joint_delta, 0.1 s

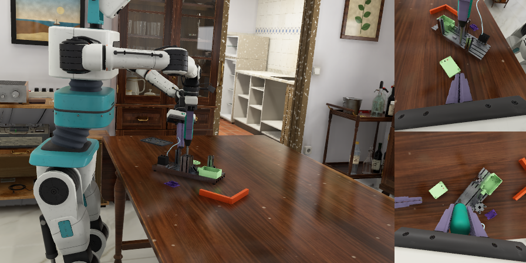R joints 91 -9 -101 70 -86 80 -102, 435 109 915, 1 0 -100, 1 -100 0, 37. L joints 68 70 -98 90 -53 54 -75, 415 278 828, 1 -64 -77, -95 -24 18, 2. Torso joints 398. Base. Camera 319 -1540 1292, 9 97 -21, 99 -8 7

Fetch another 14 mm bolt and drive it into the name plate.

R496499497494498497496464 L488419535427523580343498 B500500500
